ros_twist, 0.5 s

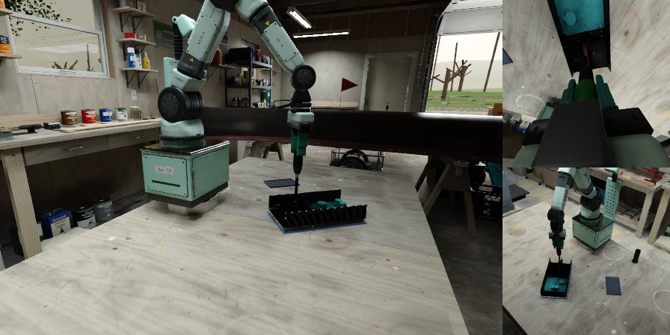R 390 56 242, 0 0 -100, 63 -77 0, 37. Camera 613 -800 418, -40 88 -26, 91 42 1

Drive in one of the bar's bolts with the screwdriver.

twist: {linear: {x: 0.000, y: 0.000, z: -0.008}, angular: {x: 0.00, y: 0.00, z: 0.00}}
gripper: {position: 0.001}
